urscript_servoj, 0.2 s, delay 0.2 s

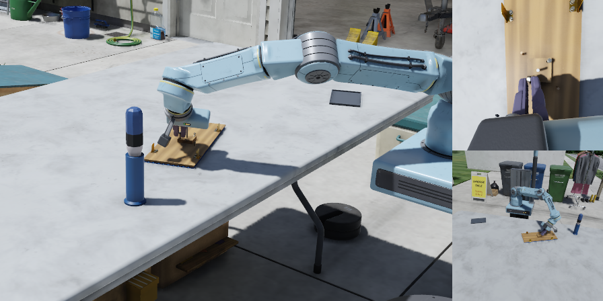R joints -57 76 -45 48 -12 76 76, 646 383 40, 36 -45 -82, -84 -54 -7, 6. Torso joints 461. Base. Camera -469 1702 680, 55 -75 -37, -80 -60 4
servoj([-0.9959, 1.3212, -0.7792, 0.8432, -0.2140, 1.3281, 1.3198])
rq_move(235)
set_torso([0.461])
set_base([0.000, 0.000, 0.0000])

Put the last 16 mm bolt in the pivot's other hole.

servoj([-1.0000, 1.3163, -0.7779, 0.8640, -0.2089, 1.3099, 1.3244])
rq_move(255)
set_base([0.000, 0.000, 0.0001])
